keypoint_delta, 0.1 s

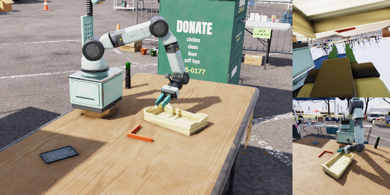R 89 658 1744, -54 43 -73, 80 0 -60, 28. Camera 770, 1 34 94, 100 -2 0

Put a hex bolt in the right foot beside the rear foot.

R490492440487519533477520522
